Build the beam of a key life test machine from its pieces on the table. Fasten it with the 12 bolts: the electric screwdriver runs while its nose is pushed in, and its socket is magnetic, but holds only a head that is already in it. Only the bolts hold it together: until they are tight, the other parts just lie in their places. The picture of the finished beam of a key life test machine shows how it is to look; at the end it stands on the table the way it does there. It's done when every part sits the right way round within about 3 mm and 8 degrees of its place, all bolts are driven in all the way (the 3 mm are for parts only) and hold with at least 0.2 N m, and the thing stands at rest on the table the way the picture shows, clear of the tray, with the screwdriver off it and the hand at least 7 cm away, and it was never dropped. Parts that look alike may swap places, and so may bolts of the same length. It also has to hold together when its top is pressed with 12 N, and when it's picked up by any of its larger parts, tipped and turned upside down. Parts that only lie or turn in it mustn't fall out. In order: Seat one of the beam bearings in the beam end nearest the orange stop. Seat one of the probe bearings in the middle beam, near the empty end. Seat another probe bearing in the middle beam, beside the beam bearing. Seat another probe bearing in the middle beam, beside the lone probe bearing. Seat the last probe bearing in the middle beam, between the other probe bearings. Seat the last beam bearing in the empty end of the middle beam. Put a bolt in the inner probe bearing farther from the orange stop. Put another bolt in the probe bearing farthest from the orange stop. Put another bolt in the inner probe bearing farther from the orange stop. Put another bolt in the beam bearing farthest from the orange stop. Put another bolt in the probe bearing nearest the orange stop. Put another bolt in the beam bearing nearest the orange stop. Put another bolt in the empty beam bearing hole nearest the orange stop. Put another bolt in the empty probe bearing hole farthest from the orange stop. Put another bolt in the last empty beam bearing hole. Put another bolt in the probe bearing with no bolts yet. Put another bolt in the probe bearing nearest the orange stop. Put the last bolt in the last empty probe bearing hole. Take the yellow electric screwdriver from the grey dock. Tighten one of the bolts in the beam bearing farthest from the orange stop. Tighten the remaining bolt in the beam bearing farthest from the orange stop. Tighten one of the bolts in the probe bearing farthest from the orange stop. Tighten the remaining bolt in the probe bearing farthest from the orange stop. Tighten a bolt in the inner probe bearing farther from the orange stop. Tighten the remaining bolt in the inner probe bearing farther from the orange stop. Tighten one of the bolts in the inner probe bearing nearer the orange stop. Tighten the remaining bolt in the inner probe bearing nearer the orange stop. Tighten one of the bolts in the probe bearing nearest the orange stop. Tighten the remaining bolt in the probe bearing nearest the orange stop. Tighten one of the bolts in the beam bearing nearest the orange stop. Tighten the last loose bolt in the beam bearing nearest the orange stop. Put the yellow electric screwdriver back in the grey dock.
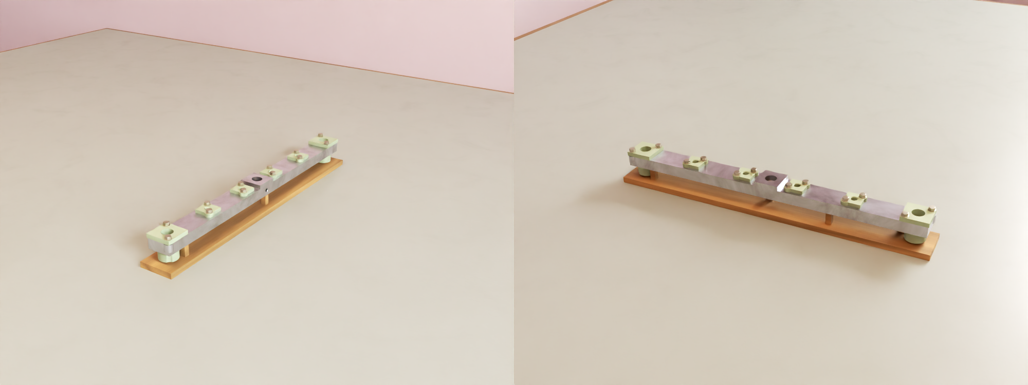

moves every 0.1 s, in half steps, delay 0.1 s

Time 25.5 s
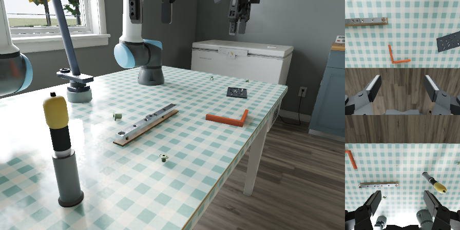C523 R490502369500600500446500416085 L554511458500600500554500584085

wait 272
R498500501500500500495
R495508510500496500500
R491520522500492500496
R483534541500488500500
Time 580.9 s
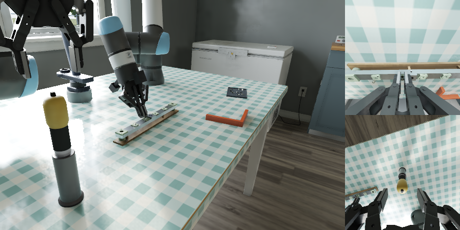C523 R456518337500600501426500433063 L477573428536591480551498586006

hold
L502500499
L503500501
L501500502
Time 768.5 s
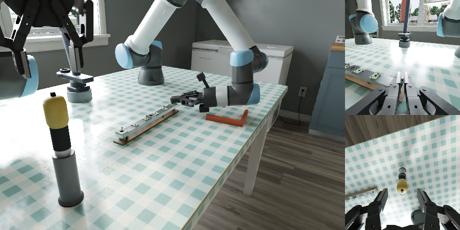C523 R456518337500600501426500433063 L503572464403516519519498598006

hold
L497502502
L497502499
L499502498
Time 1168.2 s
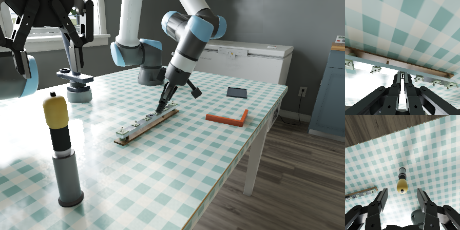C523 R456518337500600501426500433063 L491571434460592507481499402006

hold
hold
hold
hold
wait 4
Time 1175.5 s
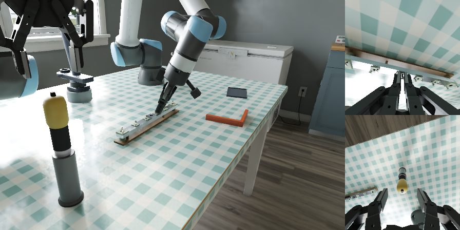C523 R456518337500600501426500433063 L491571434460592507481500402006

hold
L500500500
hold
L499500498
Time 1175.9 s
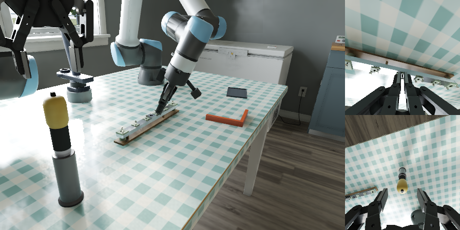C523 R456518337500600501426500433063 L491571434460592507481499402006

L501500497
hold
L502500499
hold
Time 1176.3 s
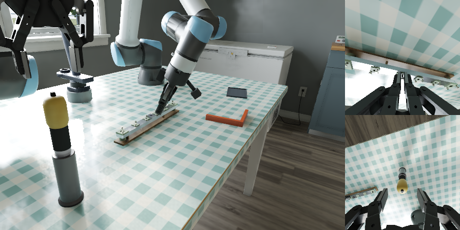C523 R456518337500600501426500433063 L491571434460592507481500402006

L501502502
L501506502
L500506500
L500506500
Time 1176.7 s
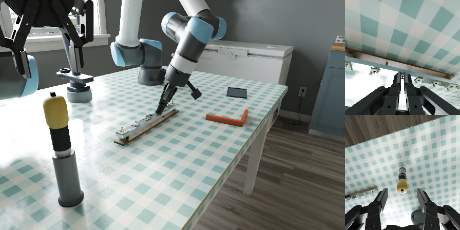C523 R456518337500600501426500433063 L491572434460592507481499402006

hold
L500504500
hold
L498506501
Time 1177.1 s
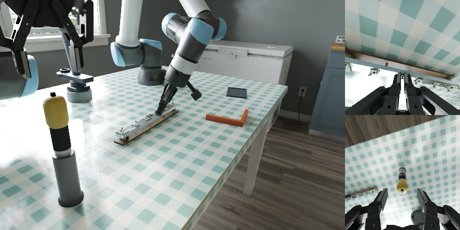C523 R456518337500600501426500433063 L491573434460591507481499402006

hold
hold
L500500500
hold
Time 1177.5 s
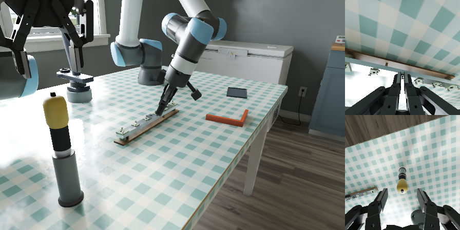C523 R456518337500600501426500433063 L491573434460591507481499402006

hold
hold
hold
hold
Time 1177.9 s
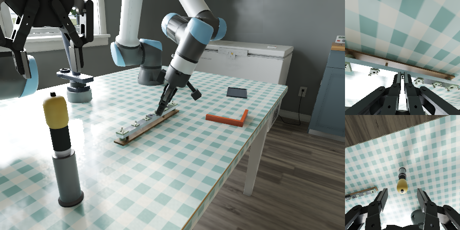C523 R456518337500600501426500433063 L491573434460592507481499402006

hold
hold
hold
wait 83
R498504504 L498500501
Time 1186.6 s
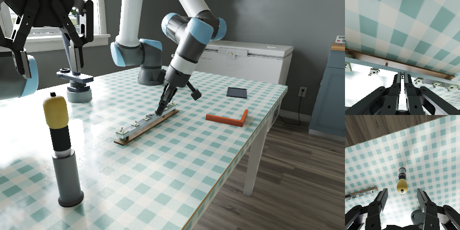C523 R456518337500600501426500433063 L491573434460592507481499402006

R495510508
R489522512
R481532519
R481540519
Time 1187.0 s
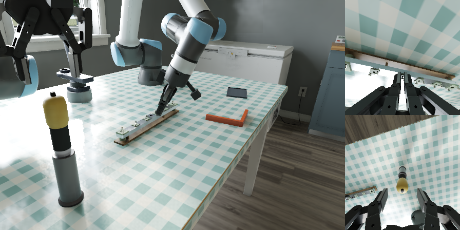C523 R454522339500600501426500433063 L491573434460592507481499402006

R486546516
R493552507
R496552500
R499544498
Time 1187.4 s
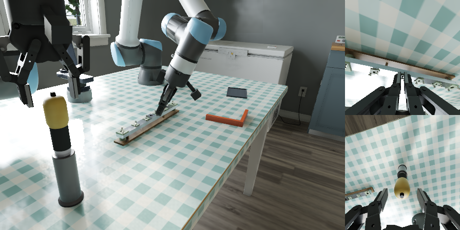C523 R451532342500600501426500433063 L491573434460592507481499402006

R500530500
R501516502
R501506502
hold
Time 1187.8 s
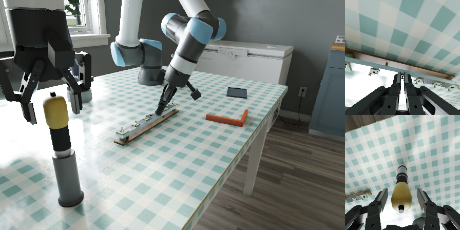C523 R451538342500600501426500433063 L491573434460592507481499402006

hold
R500500500500500500462
hold
hold
hold
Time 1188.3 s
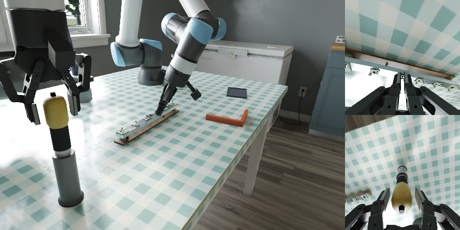C523 R451538342500600501426500433036 L491573434460592507481499402006

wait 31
R500498500
R500490500
R502472499 L500502500
R501448497 L497504499
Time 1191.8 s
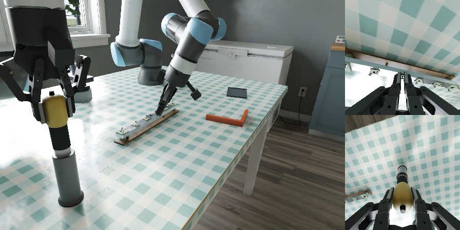C523 R451537342500600501426500433036 L491573434460592507481499402006

R501432497
R501426497 L501504497
R501424497
R501422497 L502504499
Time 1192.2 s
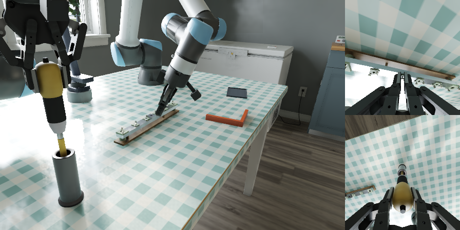C523 R451522342500600500426500433036 L491573434460591508481500402006

R500422500500498500500 L503504501
R503428508500492500500 L501504502
R506442517500478500500
R509466530500460500500 L500504500
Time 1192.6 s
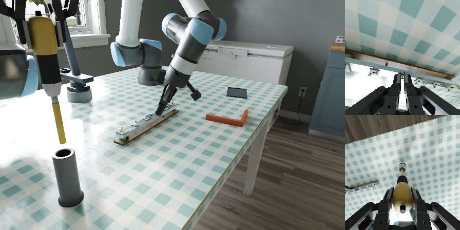C523 R452506343500600500429500429036 L491573434460591507481499402006

R514486541500444500500
R516496549501434502500
R517502553500430500500 L500502500500500500514
R515504554502430499500 L500502500500500500504
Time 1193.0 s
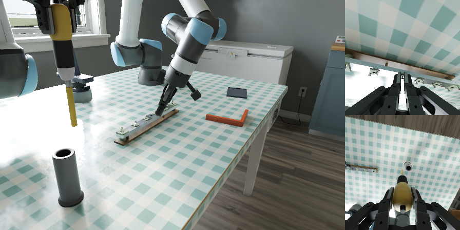C523 R455503352499600500467500406036 L491573434460591507481499402006

R514502553502430499500
R513502551500430500500 L500496500
R513502551500430500500 L500486500
R514504553502430499500 L500470500499502498500
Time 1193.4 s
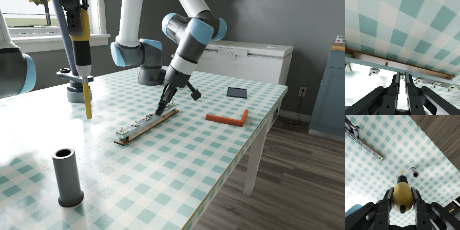C523 R458505364499600499520500402036 L491572434460591507481500402010

R514504553502428499500 L501464502497504492500
R516504551500428500500 L500468504493508481500
R513504551500430500500 L499478510487514468503
R510504550502430499500 L500490514480522453503
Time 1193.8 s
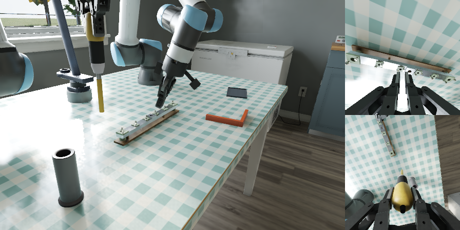C523 R461506376499600499569500428036 L491565435470595505476497403011

R511504552502430499500 L498496515475528445494
R514504553500430500500 L496498517473530439500
R514502553500430500500 L498498515472530437494
R513504551502430499500 L498498515473530439500
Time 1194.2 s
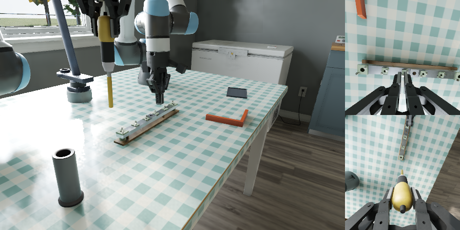C523 R464507387500600499597500474036 L490564438511599489455495411000

R512510545502438499500 L498496515474528440500
R510518534500452500500 L497496514473528442500
R504526521500468500500 L499498513476526447500
R499536510502484499500 L499502513479522452500
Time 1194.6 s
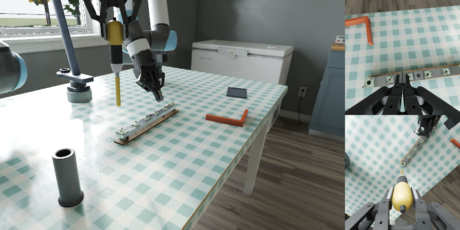C523 R466511396500600499599500517036 L490563441545582464435502424000

R500540504 L498508508484516463500
R499544503500500500500 L497520507488510474500
R498538501 L498526504495506484514
R500526500 L498526501497504492506
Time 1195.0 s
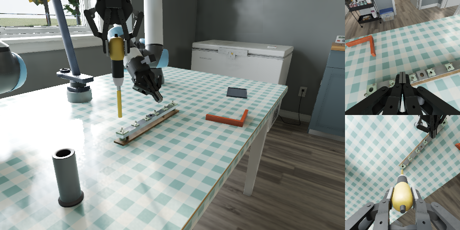C523 R466520397500600500598500521036 L489565443558565451429511430000

R502514499 L500518500
hold
L500502500
hold
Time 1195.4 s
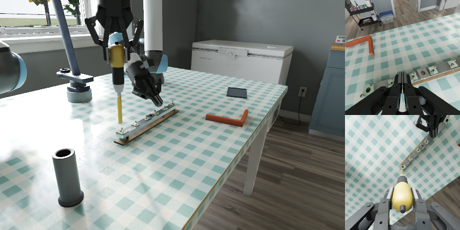C523 R466523397500600500598500521036 L489568443559563450428512431002

hold
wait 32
L502506499
L502510499
L502510499
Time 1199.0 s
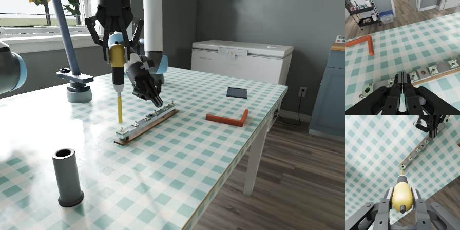C523 R466523397500600500598500521036 L489569443559564450428512431002

L501508497
L499508498
L500508500
L501506502
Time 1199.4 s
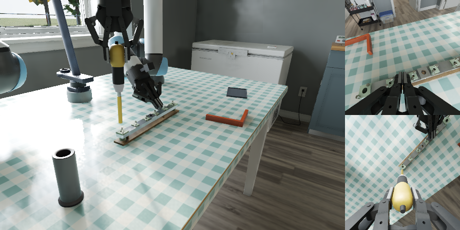C523 R466523397500600500598500521036 L489571443559563450428512431002

L501506502
L500506500
L500504500
L500500500
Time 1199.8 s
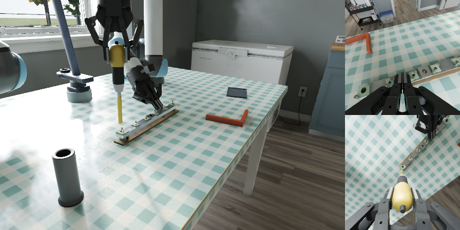C523 R466523397500600500598500521036 L490572443559563450428512431002

hold
hold
hold
hold
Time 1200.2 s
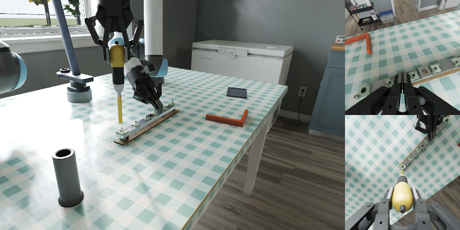C523 R466523397500600500598500521036 L490572443559563450428512431002

hold
hold
L500502500
L501504497
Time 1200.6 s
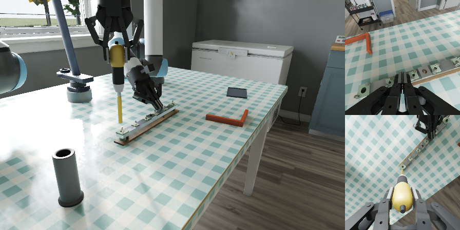C523 R466523397500600500598500521036 L490572443559563450428512431002

L501506497
L502506499
hold
L503508498
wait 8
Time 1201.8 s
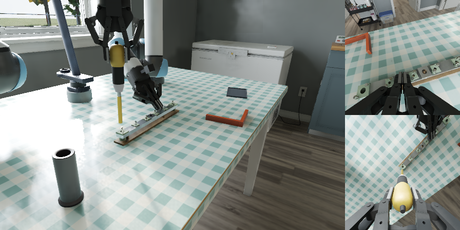C523 R466523397500600500598500521036 L490572443559563449428511431002

L503510498
hold
hold
hold
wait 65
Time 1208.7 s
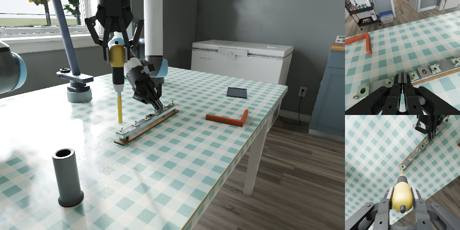C523 R466523397500600500598500521036 L490572443559563449428511431002

hold
hold
hold
hold
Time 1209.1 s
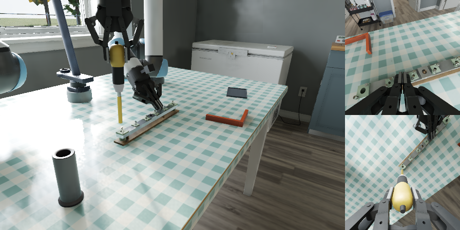C523 R466523397500600500598500521036 L490572443559563449428511431002

hold
hold
hold
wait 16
R500504500
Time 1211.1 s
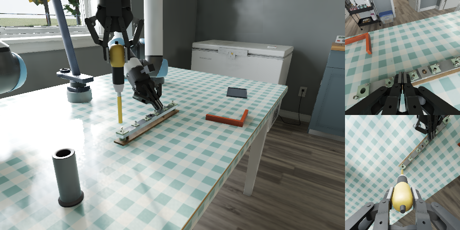C523 R466523397500600500598500521036 L490572443559563449428511431002

R499512498
R499518498
R500520500
R500516500
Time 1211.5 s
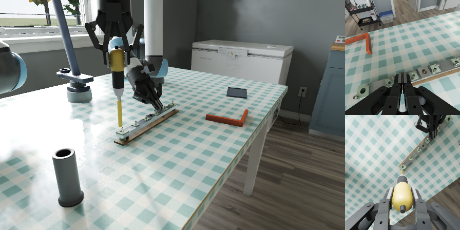C523 R466526397500600500598500521036 L490572443559563449428511431002

R498508501
hold
hold
hold
hold
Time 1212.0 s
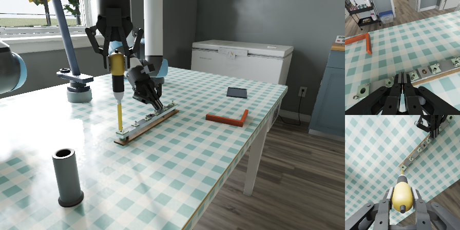C523 R466528397500600500598500521036 L490572443559563449428511431002

hold
hold
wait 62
R502500499
R507502496
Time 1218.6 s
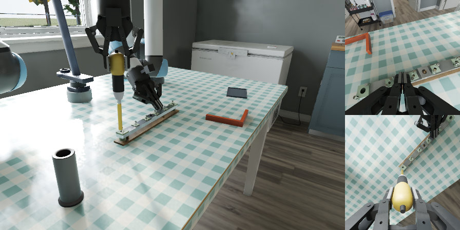C523 R466528397500600500598500521036 L490572443559563449428511431002

R508504495
hold
hold
hold
